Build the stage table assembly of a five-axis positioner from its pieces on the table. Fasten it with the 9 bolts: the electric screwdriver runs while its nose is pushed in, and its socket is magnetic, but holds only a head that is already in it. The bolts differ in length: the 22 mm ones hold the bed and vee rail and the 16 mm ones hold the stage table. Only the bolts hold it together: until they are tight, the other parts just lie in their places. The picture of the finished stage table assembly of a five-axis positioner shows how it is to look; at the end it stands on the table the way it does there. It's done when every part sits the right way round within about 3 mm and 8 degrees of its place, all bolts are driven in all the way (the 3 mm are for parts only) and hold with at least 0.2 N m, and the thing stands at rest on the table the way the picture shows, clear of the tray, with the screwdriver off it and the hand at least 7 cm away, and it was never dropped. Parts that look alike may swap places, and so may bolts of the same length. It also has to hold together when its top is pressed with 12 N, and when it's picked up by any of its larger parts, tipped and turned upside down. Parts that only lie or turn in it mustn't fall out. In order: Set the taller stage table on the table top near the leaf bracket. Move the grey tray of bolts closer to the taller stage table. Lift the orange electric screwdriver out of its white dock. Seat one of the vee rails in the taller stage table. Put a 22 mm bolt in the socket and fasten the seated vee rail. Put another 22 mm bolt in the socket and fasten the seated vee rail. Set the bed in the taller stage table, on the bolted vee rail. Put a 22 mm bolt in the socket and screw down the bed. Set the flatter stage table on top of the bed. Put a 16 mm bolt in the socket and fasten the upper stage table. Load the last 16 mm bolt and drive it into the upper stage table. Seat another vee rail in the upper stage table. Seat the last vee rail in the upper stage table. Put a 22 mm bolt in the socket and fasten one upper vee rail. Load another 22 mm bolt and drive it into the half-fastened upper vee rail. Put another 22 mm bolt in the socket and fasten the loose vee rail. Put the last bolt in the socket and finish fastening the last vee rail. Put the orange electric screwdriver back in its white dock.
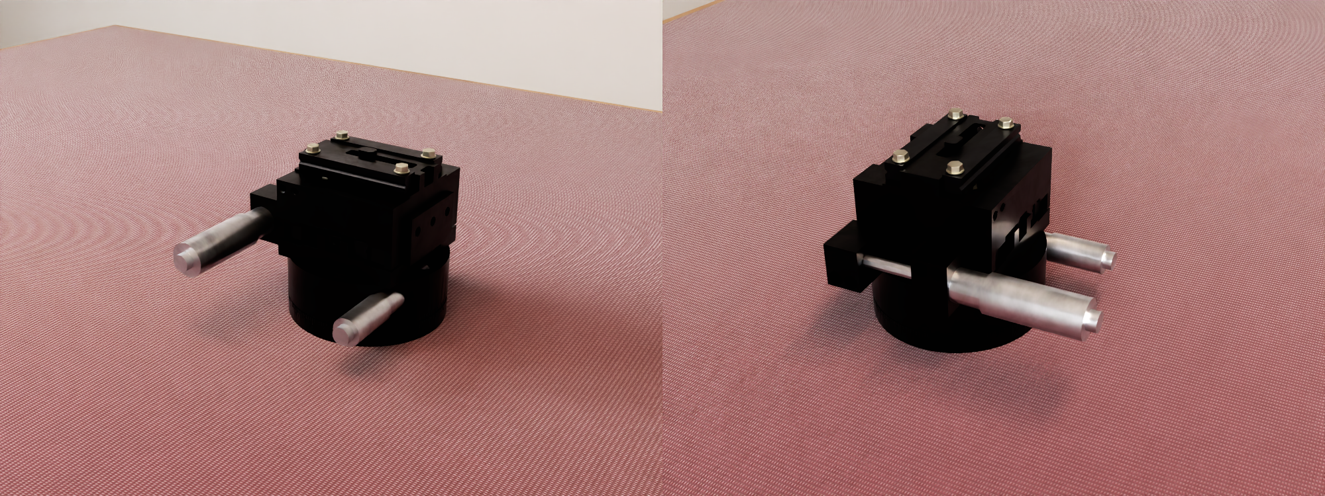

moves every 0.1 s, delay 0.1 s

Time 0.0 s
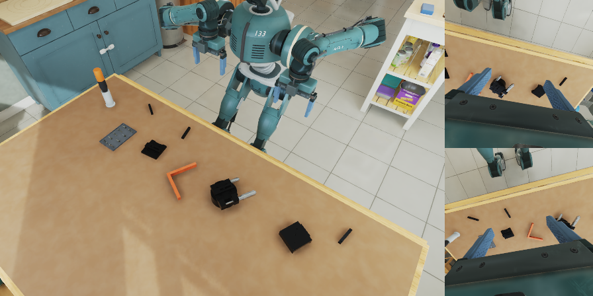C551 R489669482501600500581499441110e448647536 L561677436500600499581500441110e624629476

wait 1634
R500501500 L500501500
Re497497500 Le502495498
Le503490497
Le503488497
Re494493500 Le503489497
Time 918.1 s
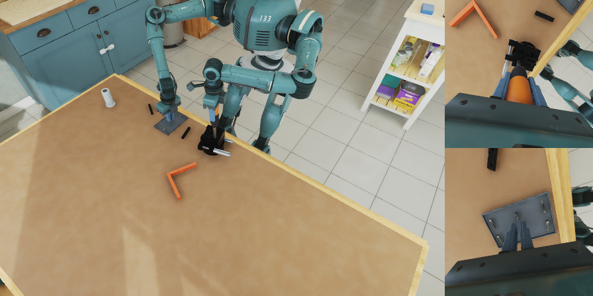C551 R437756499493599508567499575008e427658556 L493706456501600500529500596035e567659447

R495507504 L501488501
R497506503 L501485501
R499505503 L500489501
R499505502 L499493500
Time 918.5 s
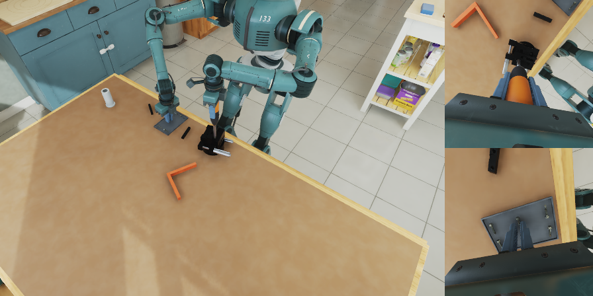C551 R435759501493599508565499576008e427660557 L493702456501600500529500596035e568657447

R499503501 L500495500
R500502501 L500496500
L500497500
hold
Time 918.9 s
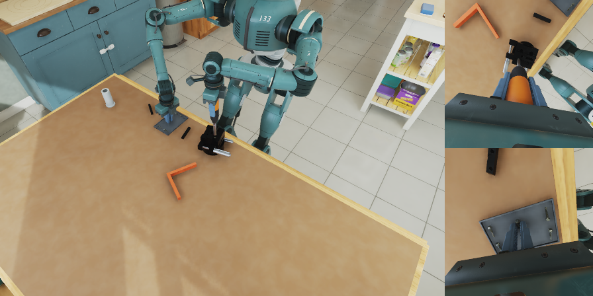C551 R435760501493599508565499576008e427661557 L493700456501600500529500596035e567656447

R500500500500500500492
hold
hold
Re499504504
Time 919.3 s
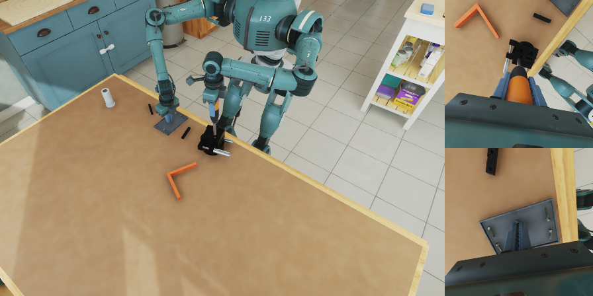C551 R435760501493599508565499576003e427661557 L493700456501600500529500596035e567656447

hold
hold
R500501500
hold
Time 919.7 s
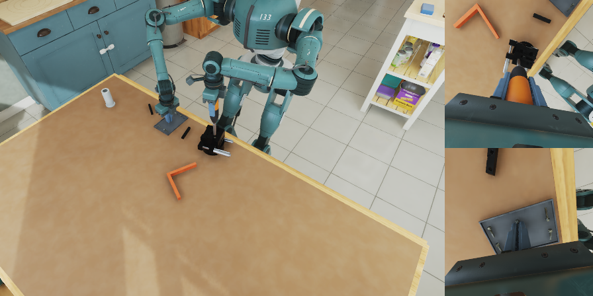C551 R435760501493599508565499576003e426662558 L493700456501600500529500596035e567655447

hold
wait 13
R500494500 L494496506
R500486499499499500500 L486492513
R501480498496492498500 L477486522
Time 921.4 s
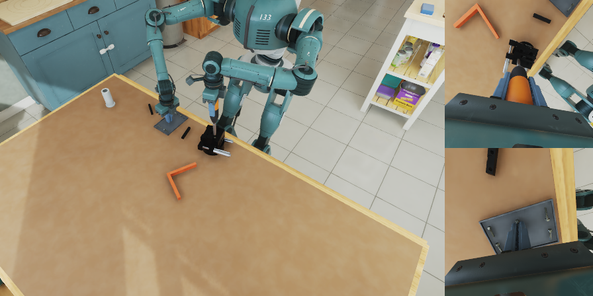C551 R435759501493599508565499576003e426661558 L492700457501600500529500596035e566655447

R504479497492482495500 L470481529
R507482495489474493500 L465478533
R508487496486469492500 L464478534
R509489495484467492500 L467480532
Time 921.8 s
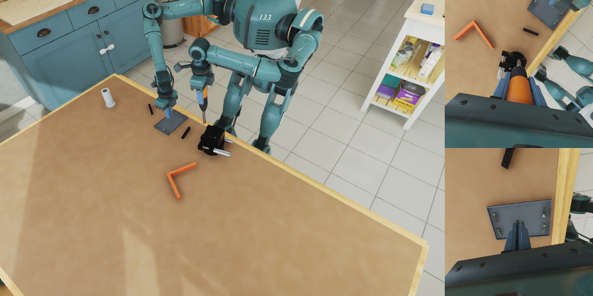C551 R437750499501600493540506592003e422658569 L478691470501600500529499596035e548649455

R509490495483466493500 L471483529
R510491494482466495500 L477488522
R510491494480467497500 L484494515
R509490494478468498500 L491500509
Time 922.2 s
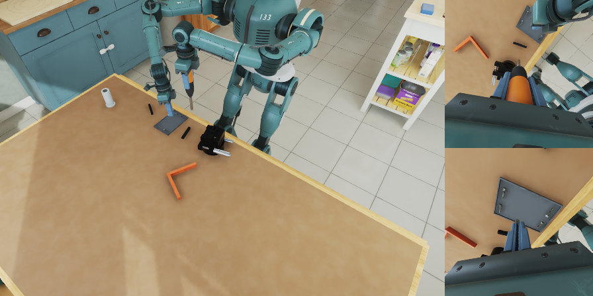C551 R441746497519594473493529595003e420661581 L466686481501600500529500596035e537646464

R509490495477469500500 L497503504
R509491495476470502500 L500504501
R509490494474471503500 L500503499
R508490494473472505500
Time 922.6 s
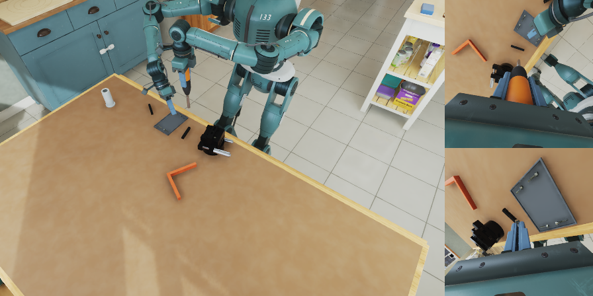C551 R445742495534583456458555572003e420666588 L464687483501600500529500596035e536647464

R508490494471474506500 L500500500
R509490494470476507500
R509491495469478509500
R510490495468480510500
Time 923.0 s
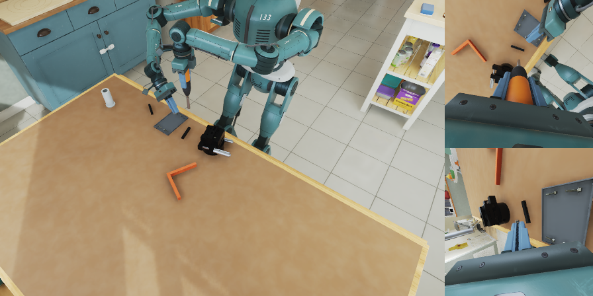C551 R449737492548564440433571523003e422676596 L464688483501600500529500596035e536647464

R510490494467481511500
R510490494466483512500
R510490495465486512500
R510490495465489513500
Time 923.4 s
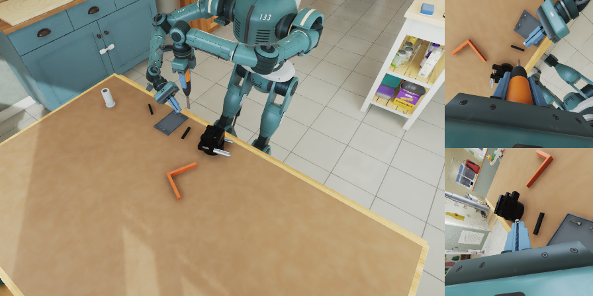C551 R453732490559537428424554464003e428691601 L464688483501600500529500596035e536647464

R510490494465490513500
R510491493468492512500e516526494
R510492493472494510500
R510493492480496507500
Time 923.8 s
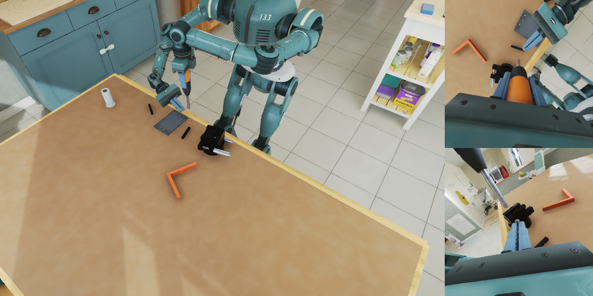C551 R458728488565511425424515437003e435702599 L464687483501600500529500596035e536647464

R511495490488497504500
R509497491
R506498493499500501500
R504498496500500501500
